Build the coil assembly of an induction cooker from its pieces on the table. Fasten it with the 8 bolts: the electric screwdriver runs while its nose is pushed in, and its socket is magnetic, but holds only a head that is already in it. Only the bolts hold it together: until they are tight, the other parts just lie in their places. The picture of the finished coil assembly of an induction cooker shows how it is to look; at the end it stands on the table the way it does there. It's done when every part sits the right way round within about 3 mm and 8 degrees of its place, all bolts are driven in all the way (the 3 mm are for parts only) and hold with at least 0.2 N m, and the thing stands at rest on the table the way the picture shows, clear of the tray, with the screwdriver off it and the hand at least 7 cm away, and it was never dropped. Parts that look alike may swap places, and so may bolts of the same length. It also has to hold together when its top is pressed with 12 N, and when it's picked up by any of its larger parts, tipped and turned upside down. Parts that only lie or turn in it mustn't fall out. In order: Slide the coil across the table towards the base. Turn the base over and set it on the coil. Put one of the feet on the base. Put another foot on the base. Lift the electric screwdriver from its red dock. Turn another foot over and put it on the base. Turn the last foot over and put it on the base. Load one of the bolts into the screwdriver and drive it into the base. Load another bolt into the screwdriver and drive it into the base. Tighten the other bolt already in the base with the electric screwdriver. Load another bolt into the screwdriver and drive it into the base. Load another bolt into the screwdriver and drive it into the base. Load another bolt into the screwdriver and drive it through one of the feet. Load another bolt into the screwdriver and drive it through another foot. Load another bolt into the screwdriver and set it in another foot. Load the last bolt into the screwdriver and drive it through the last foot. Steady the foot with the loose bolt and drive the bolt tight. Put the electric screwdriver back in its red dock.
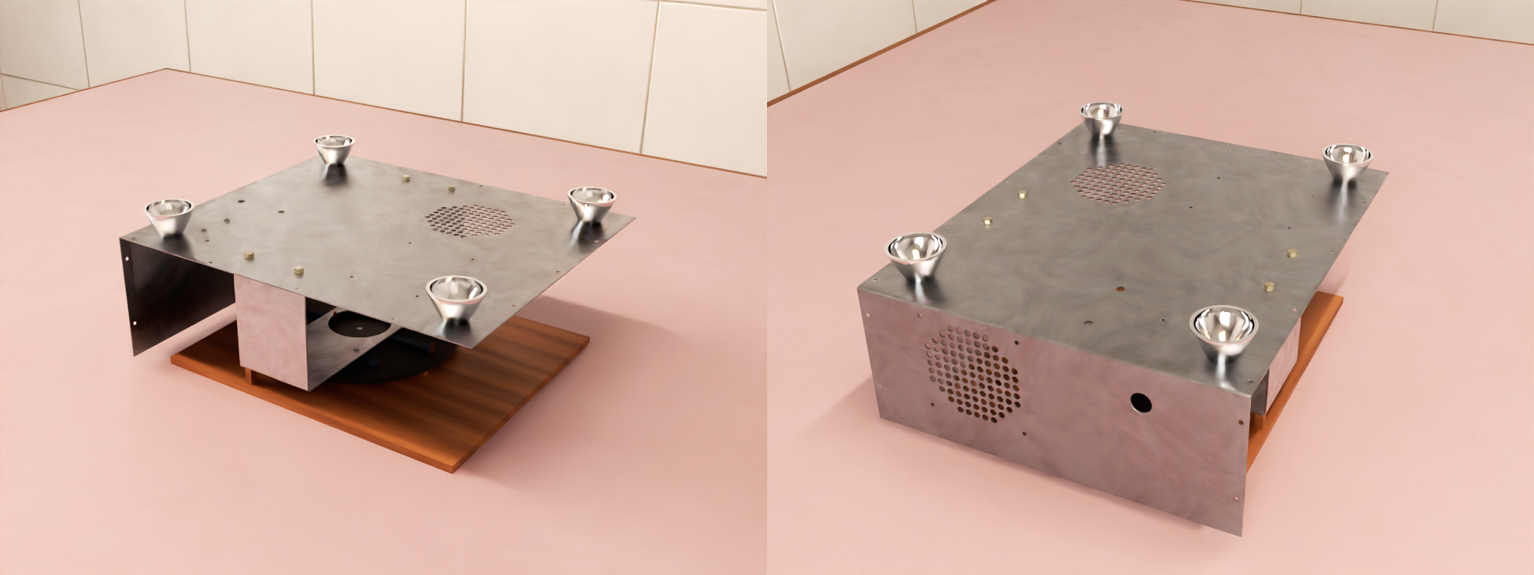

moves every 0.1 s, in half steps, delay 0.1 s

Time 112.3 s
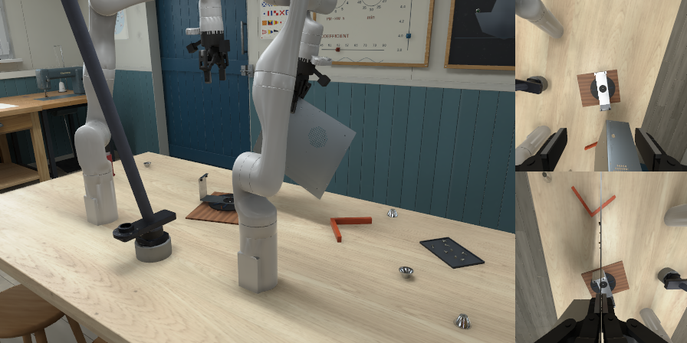C518 R526559580477597507431489429000e516477501 L465540608502600498543500590085e390476583

R484502502488548511500e504500502
R478502504487548512500
R473502507489548515500
R462504513490544520500
R456508515488542524500
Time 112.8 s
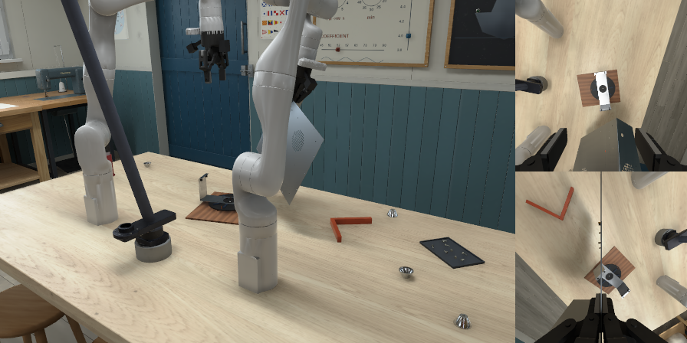C518 R519561582469595509411474463000e516477502 L465540608502600498543500590085e390476583

R451512518486538528500
R448516523488534531500
R446522527487530534500
R445526530487526537500
R445532530489520540500
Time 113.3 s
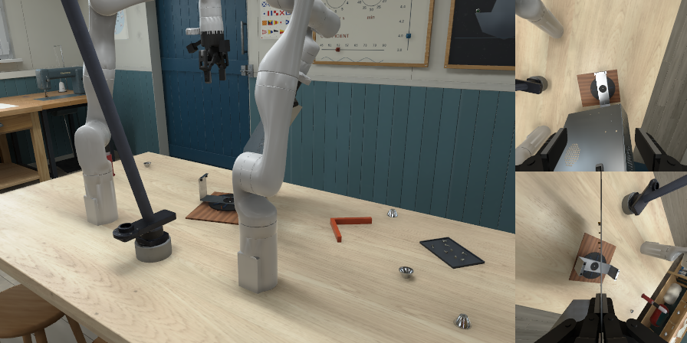C518 R505566588446583511416446497000e521479508 L465540608502600498543500590085e390476583

R446534532492516540500
R450534534493512542500
R455534533493506542500e571544557
R466534532496504542500
R474532532500500544500
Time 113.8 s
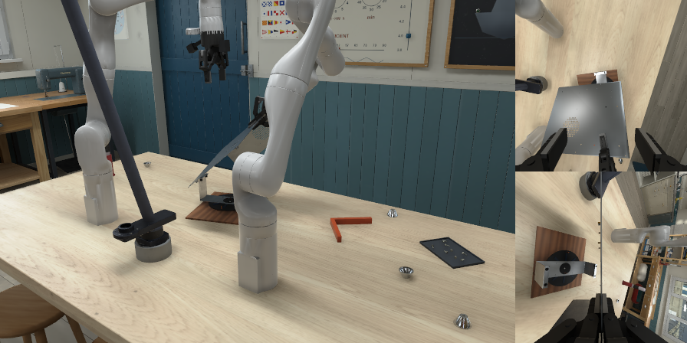C518 R492576597421560514441420509000e536488521 L465540608502600499543500590085e390476583

R481528531505498544500
R486528532503496542500
R495524531505498541500
R504522529505498541500
R511518529505498538500
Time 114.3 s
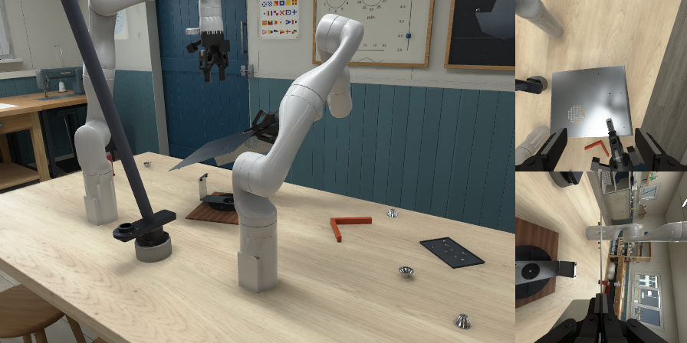C518 R490584606405528514473404504000e556510537 L465540608502600499543500590085e390476583

R512516526503498535500
R516516525504500532500
R518516521503500528500
R515520517502500523500
R510528510501500519500
